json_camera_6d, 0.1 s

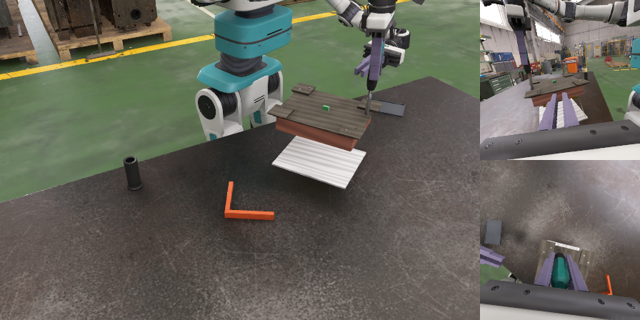R 367 -236 1140, 9 82 56, -42 54 -73, 27. L 394 -288 1372, -69 53 -49, -72 -41 56, 13. Base. Camera 802, 0 -81 -59
{"right": {"position": [0.367, -0.236, 1.140], "rotation": [0.902, 0.171, -0.396, -0.422, 0.541, -0.728], "gripper": 0.027}, "left": {"position": [0.394, -0.288, 1.372], "rotation": [-0.097, -0.739, -0.667, -0.720, -0.410, 0.559], "gripper": 0.013}, "base": [0.000, 0.000, 0.000]}

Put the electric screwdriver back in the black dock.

{"right": {"position": [0.365, -0.237, 1.139], "rotation": [0.634, 0.383, -0.672, -0.771, 0.377, -0.513], "gripper": 0.000}, "left": {"position": [0.394, -0.289, 1.372], "rotation": [-0.096, -0.738, -0.668, -0.720, -0.412, 0.559], "gripper": 0.013}, "base": [0.000, 0.000, 0.000]}
